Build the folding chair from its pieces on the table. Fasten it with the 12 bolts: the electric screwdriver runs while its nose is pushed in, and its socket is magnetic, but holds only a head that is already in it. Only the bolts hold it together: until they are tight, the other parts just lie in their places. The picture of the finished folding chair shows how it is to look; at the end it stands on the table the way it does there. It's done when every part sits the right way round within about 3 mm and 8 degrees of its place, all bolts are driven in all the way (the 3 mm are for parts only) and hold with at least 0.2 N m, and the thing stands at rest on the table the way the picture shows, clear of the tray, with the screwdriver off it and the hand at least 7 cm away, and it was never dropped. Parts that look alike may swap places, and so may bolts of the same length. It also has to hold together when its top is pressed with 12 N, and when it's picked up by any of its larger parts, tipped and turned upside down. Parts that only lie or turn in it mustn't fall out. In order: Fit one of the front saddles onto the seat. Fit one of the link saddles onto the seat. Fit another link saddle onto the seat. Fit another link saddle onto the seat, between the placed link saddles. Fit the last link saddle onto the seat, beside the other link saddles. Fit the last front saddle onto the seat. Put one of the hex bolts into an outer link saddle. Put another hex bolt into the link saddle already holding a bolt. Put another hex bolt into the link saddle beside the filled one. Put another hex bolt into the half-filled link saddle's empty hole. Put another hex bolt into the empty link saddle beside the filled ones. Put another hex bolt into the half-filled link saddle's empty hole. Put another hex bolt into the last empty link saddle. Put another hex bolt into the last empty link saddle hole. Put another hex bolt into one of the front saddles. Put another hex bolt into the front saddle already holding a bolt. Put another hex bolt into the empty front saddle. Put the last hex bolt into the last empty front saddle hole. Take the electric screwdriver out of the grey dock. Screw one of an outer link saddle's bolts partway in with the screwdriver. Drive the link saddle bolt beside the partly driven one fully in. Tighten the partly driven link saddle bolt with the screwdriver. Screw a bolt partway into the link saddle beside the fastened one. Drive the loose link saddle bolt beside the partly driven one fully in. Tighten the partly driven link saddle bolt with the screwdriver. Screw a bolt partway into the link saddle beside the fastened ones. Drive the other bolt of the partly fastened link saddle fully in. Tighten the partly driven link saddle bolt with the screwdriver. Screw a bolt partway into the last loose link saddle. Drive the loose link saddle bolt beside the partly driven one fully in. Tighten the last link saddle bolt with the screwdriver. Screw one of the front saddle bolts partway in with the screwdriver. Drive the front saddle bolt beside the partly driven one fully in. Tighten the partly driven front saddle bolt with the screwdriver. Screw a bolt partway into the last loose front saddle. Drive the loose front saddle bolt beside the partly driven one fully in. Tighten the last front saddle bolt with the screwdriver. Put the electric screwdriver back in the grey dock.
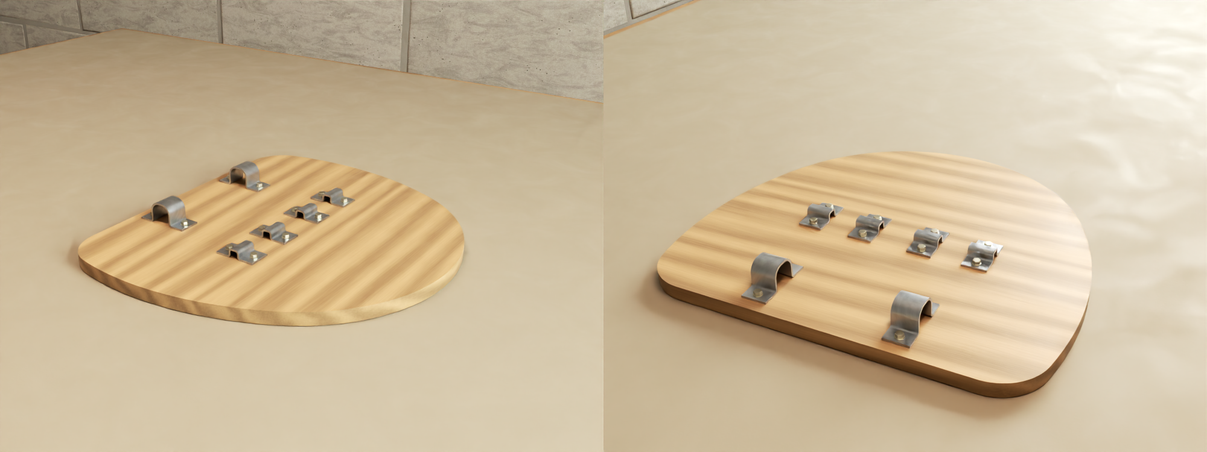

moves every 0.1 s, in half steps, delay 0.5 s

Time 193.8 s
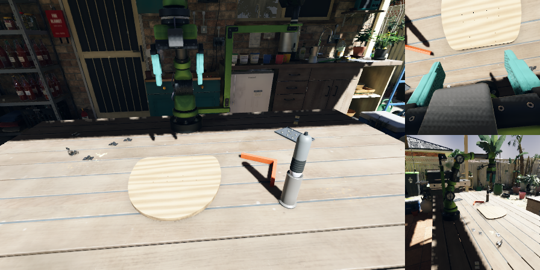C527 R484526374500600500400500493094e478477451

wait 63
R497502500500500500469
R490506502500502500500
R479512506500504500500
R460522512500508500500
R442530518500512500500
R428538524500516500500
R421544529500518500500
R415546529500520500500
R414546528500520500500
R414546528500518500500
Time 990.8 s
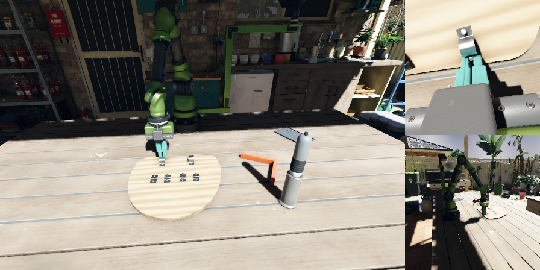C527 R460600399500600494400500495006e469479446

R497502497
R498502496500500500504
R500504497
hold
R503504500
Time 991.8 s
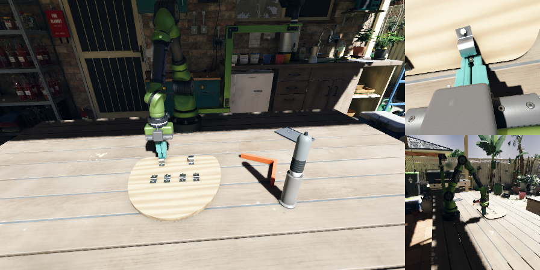C527 R459601399500600494400500495006e469479445

R498502499
hold
hold
hold
hold
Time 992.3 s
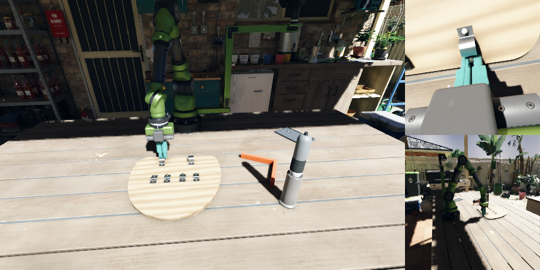C527 R460601399500600495400500495006e469479445

hold
R500500500500500500520
hold
hold
hold
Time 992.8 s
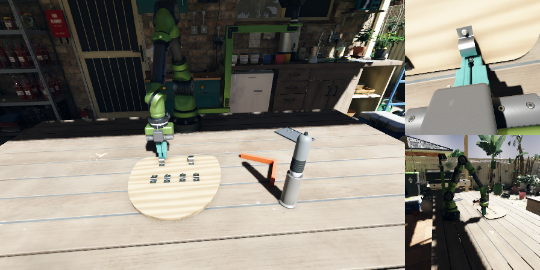C527 R460601399500600495400500495006e469479445

hold
hold
hold
R500498500
hold
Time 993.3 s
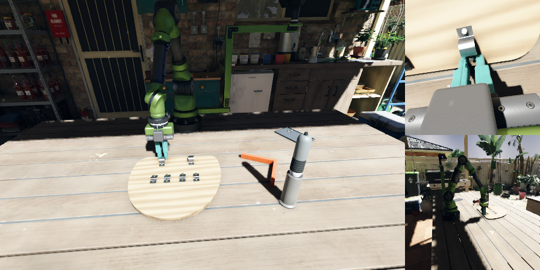C527 R460601399500600495400500495026e469479445

hold
hold
hold
hold
hold
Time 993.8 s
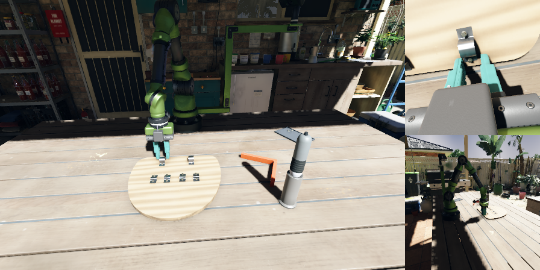C527 R460601399500600495400500495026e469479445

hold
hold
hold
hold
hold
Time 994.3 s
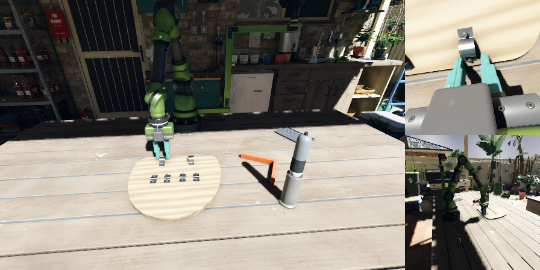C527 R460601399500600495400500495026e469479445

hold
hold
hold
hold
hold
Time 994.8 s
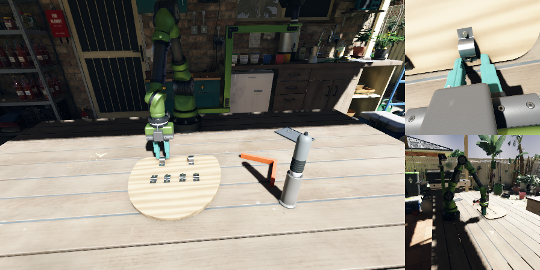C527 R460601399500600495400500495026e469479445

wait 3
R500498500
R500492500
R499484502
R499476502
R510472501500494500500
R525470498500486500504
R548476497500472500500
R571484496500458500500
R589492496503448500500
R602496494503442500500
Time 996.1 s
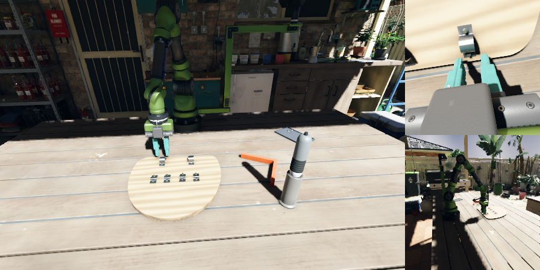C527 R460596399500600494400500493026e470477449

R606500492500440500500
R606500492500438500500
R602500502500438500500
R599500518501440498500
R594502532501442498500
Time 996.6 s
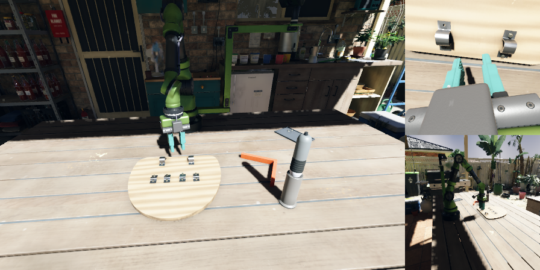C527 R480592398502600496411500455030e475476452

R592502544500442500500
R588502551500442500500
R584500553500442500500
R583502554500442500500
R586504554500442500500
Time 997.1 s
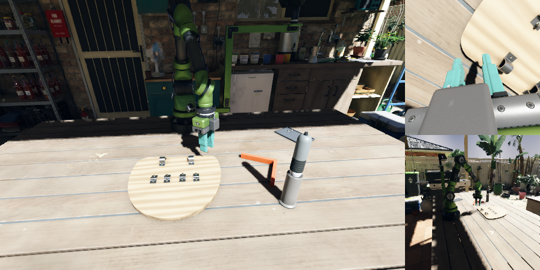C527 R507592401503600498449500414030e481477449

R586502554502442501500
R584500556502440501500
R581498556500438500500
R578496553500438500500
R575498550500438500500
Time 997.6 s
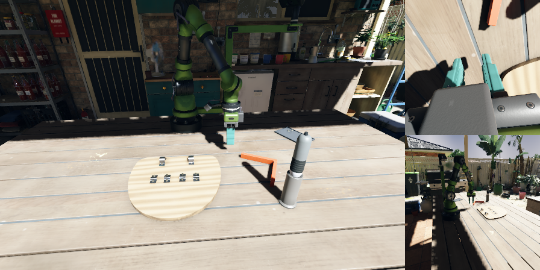C527 R530593415503600499501499400030e487478449

R574498549500438500500
R575500548500438500500
R581500544500436500500
R585500540500436500500
R586502536498438499500
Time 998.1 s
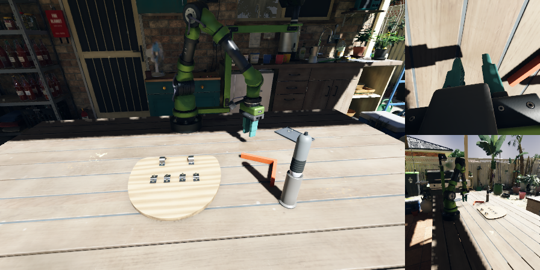C527 R552592430501600501555500417030e497482445

R590502534498438499500
R593502534500436500500
R593500534500438500500
R592500535498440499500
R580508530500446497500
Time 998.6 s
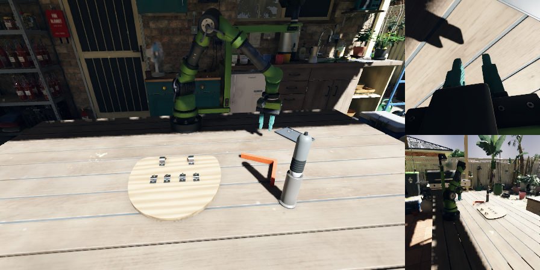C527 R574592441500600501592500461030e510490440

R561518522500456497500
R539524513498472499500
R522528506500486500500
R508524499
R501518498
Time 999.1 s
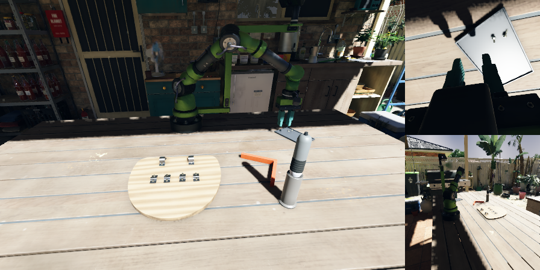C527 R598593450500600500599500516030e528503441

R500510500
hold
hold
hold
hold
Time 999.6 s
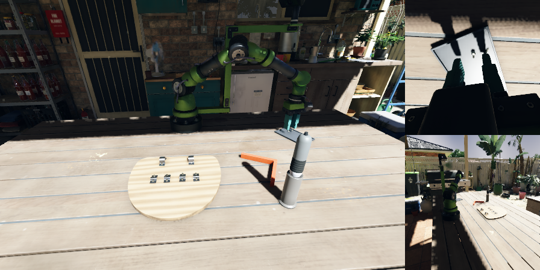C527 R603599452500600500595500530030e533510441

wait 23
R500500500498502499493
R500502500498506499500
R500502500500510500500
R500504500500516500504
R500504500500516500493
R499506502500512500500
R502508501
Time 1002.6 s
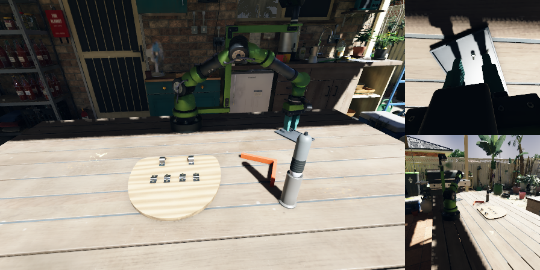C527 R603600452500600500596500528030e533510441

R500512500500502500504
R500510500
R500510500
R500500500500500500496
hold
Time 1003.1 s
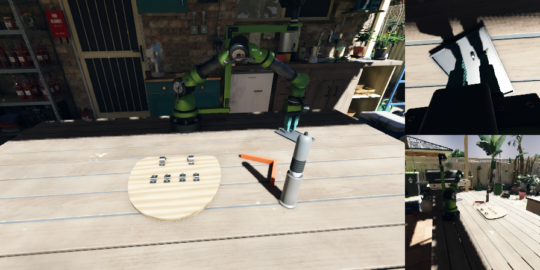C527 R603601452500600500599500517023e534510442

hold
hold
hold
hold
hold
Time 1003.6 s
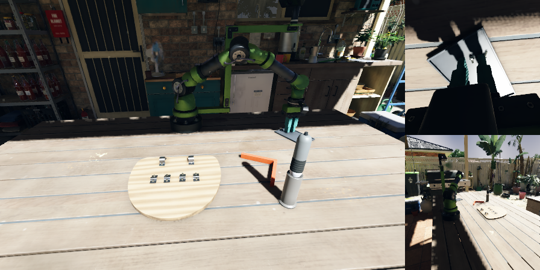C527 R604602452501600500599499517012e534510442

hold
R499504502
R499506502
R500510500
R500510500
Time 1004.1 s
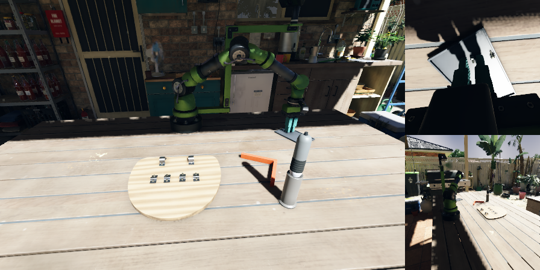C527 R604602452501600500599499517013e534510442

R500508500
R500500500
hold
hold
hold
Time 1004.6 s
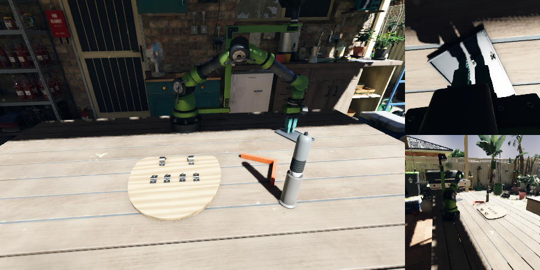C527 R603604452501600500599499517013e534511442

hold
hold
hold
R500500500500500500497
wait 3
R500500500500500500497
hold
R500500500499500502497
hold
R500500500500500500500
hold
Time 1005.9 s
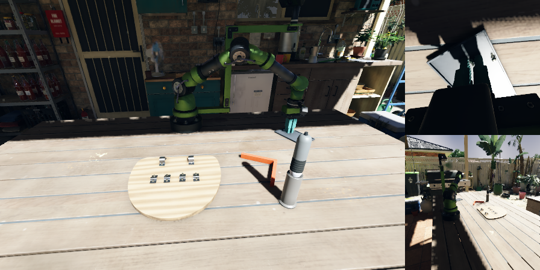C527 R603604452501600500599499517007e534511442

hold
hold
hold
hold
hold
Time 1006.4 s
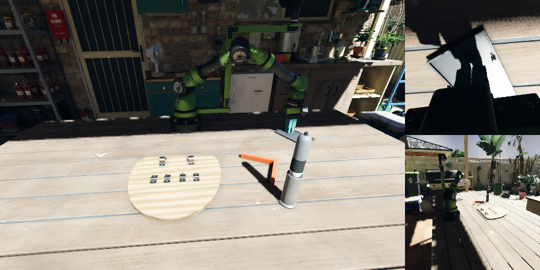C527 R603604452500600500599500517006e535511442

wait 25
R500494500
R498486499
R498472499
R497460497500502500500
R484456488500504500500
R468460479500508500500
R447472469500514500500
R431484460500518500500
R419494453500522500500
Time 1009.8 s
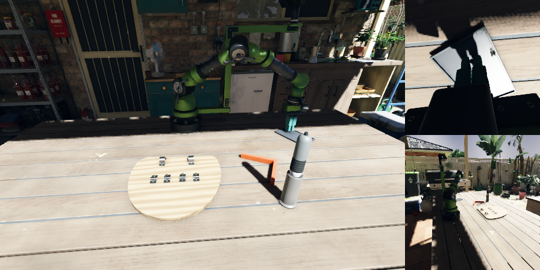C527 R603598452501600499599500516006e533508442

R415498449502522501500
R412500446502522501500
R412502446500524500500
R409502446499524502500
R407502448500522503500
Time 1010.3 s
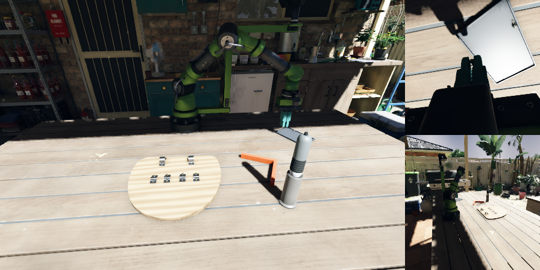C527 R588592443501600499600499503006e519497439

R407500448502522501500
R409498446500524500500
R413498445499524502500
R416498444499522502500
R414500446500522500500
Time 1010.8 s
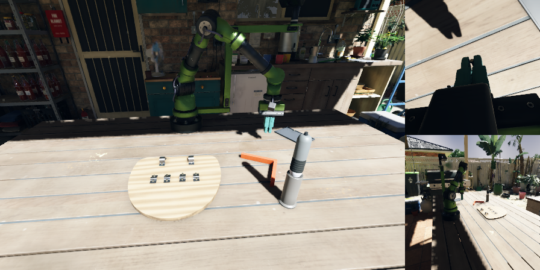C527 R561592427500600500598500479006e502488437

R410502448500522500500
R409504449502524501500
R410504450502524501500
R412502449499522502500
R412502449499522502500
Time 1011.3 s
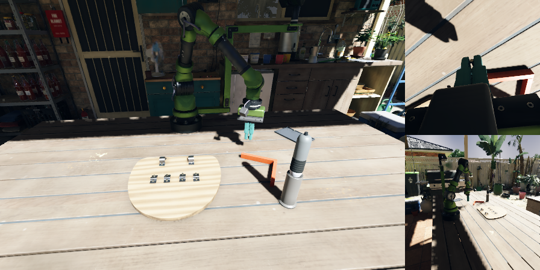C527 R538592412501600499591499459006e488482440

R412502449500522500500
R416504450500522500500
R431512458500518500500
R451520468499512502500
R473526479499508502500
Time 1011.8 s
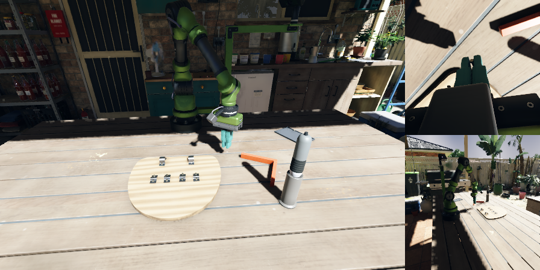C527 R516592400500600499582500442006e478481441

R489528491
R497524497
R500516500
hold
R502502501
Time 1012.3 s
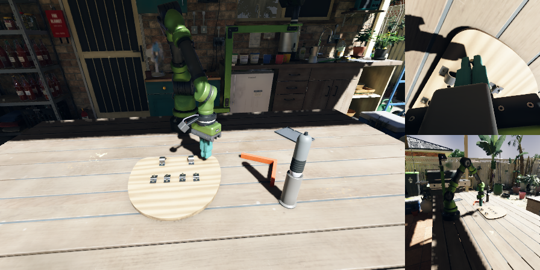C527 R500596390500600499572499431006e472483437

hold
hold
hold
hold
R500502500
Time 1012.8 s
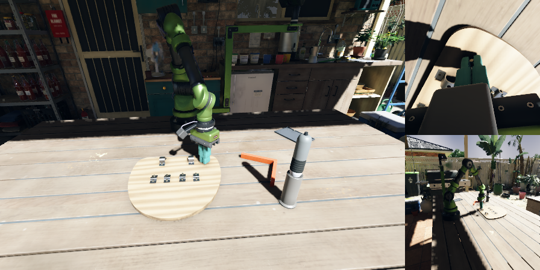C527 R500600390500600499572499431006e472485434

R500504500
R500508500
R499512502
R500512500
R500500500
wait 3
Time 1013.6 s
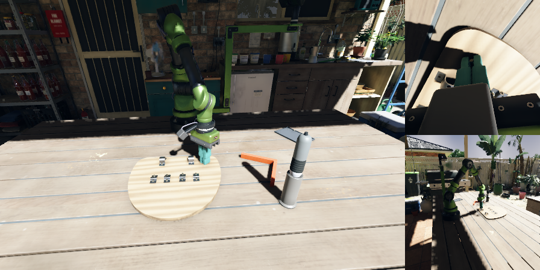C527 R500601390500600499572499431006e472485433

hold
hold
hold
R500500500500500500522
hold
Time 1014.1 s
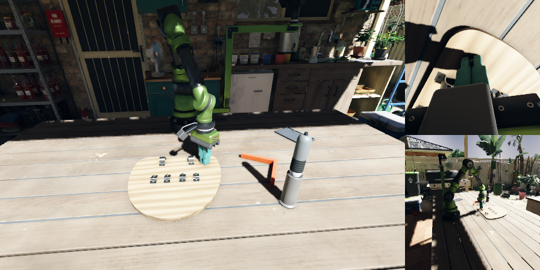C527 R500601390500600499572500431006e472485433

hold
hold
hold
hold
hold
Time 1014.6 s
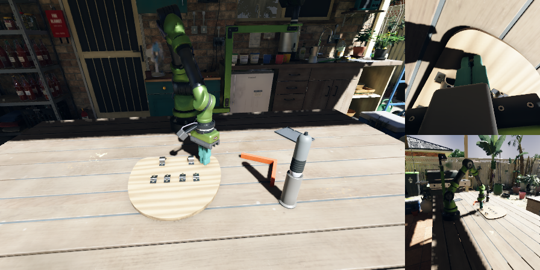C527 R500601390500600499572500431006e472485433

hold
hold
hold
hold
hold
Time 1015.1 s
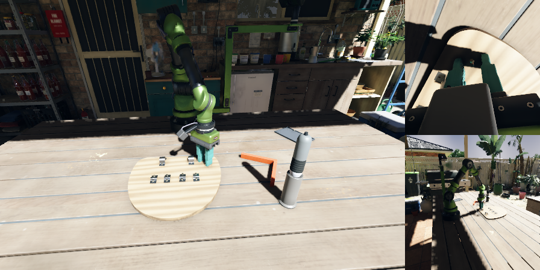C527 R500601390500600499572499431028e472485433

hold
hold
hold
hold
hold
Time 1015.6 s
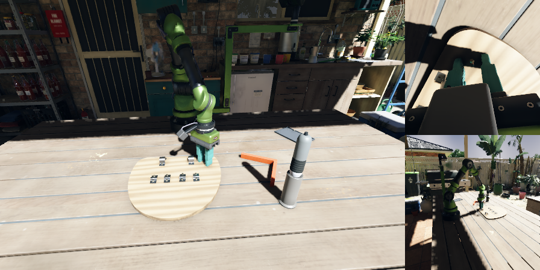C527 R500601390500600499572499431028e472485433

hold
hold
hold
hold
hold
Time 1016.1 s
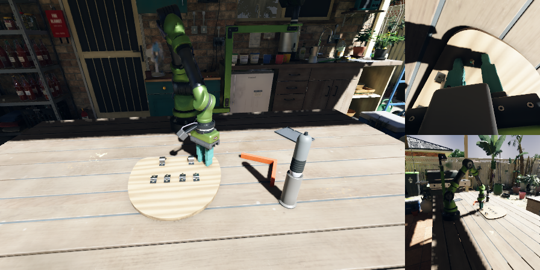C527 R500601390500600499572499431028e472485433

hold
R500498500499500502500
R498494499496500505503
R497492497487500515503
R495490496472498529503
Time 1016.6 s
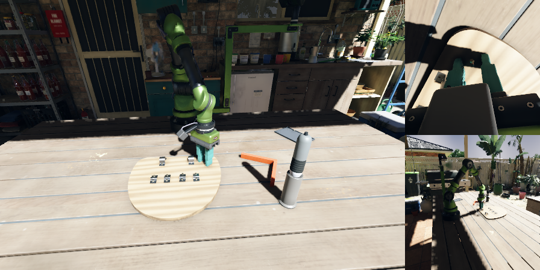C527 R500601390500600499572499431028e472485433

R495488496460498539503
R497488497453498544503
R500490497451498547497
R501492498445498550500
R503492500444498552500
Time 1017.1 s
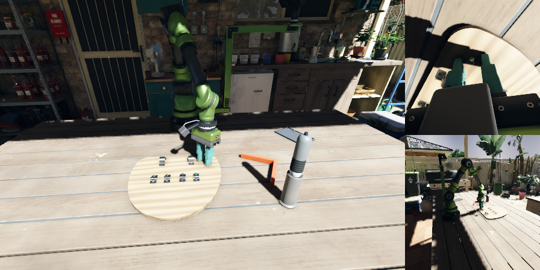C527 R499600389489599489572500431028e479483437

R506494502442496550500
R507496504450496544500
R506496502464498532500e580560493
R503498500478500518500
R500500500491500508500
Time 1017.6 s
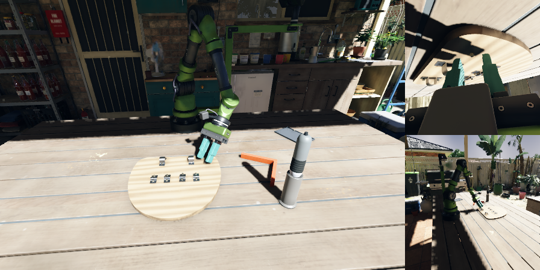C527 R499597389448565444574501432028e505486442

R500500500497500503503
hold
R500500500500500500500
hold
R499500502500500500497
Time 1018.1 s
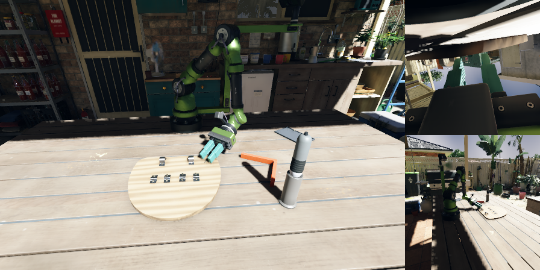C527 R500597390438538431575500433028e523499440

hold
hold
hold
hold
hold
hold
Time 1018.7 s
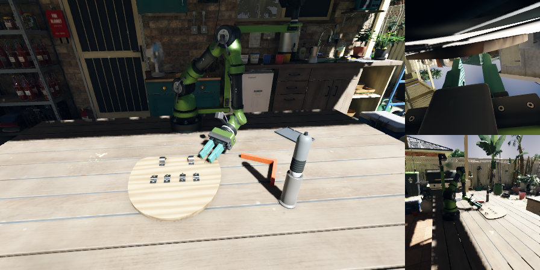C527 R500597390438538431575500433031e523499440

hold
R500500500500500500503
hold
hold
R500500500500500500497
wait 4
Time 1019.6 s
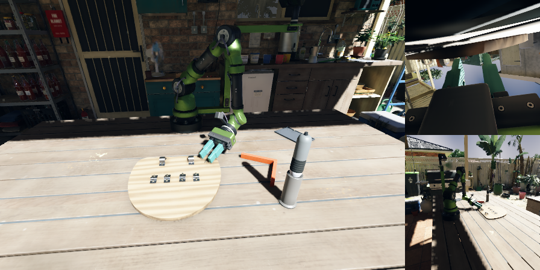C527 R500597390438538431575500433031e523499440

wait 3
R500502500500500500503
hold
R500504500
R498504499500500500497
R498504499
hold
hold
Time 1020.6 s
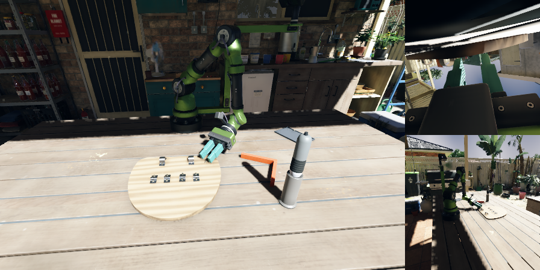C527 R500597390438538431575500433029e523499440

hold
hold
hold
hold
R500500500500500500503
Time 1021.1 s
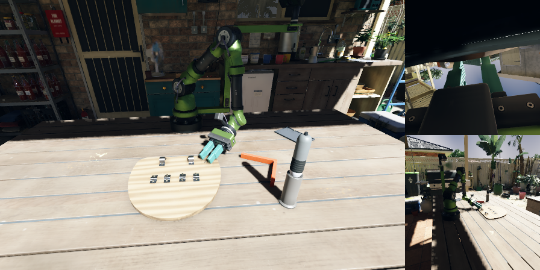C527 R500598390438538431575500433028e524500440

hold
hold
R500500500500500500493
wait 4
R500500500500500500493
hold
R500500500500500500493
hold
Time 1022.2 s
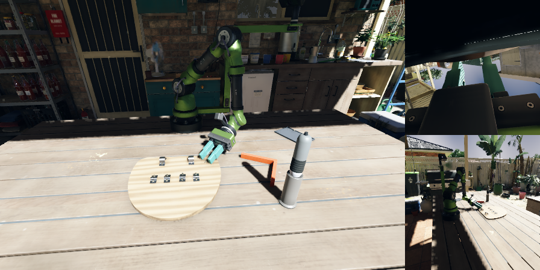C527 R500598390438538431575500433024e524500440

R500500500500500500496
hold
R500500500500500500497
hold
hold
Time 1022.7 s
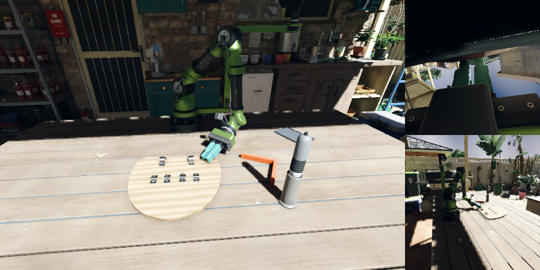C527 R500598390438538431575500433010e524500440

hold
hold
hold
hold
hold
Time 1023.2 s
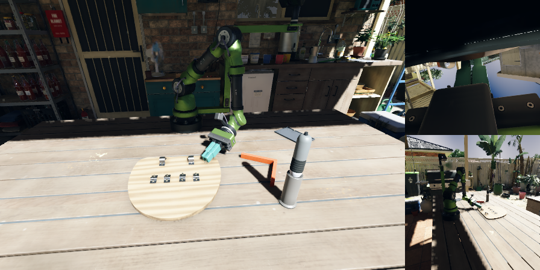C527 R500598390438538431575500433006e524500440

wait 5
R500498500501500498500
R500492500504500495500
R502484501507500492500
R502476501511500491500
R497474500513510488500
R493474502513526485500
R490482502512546484500
R486490504512564484500
R486496504510576482500
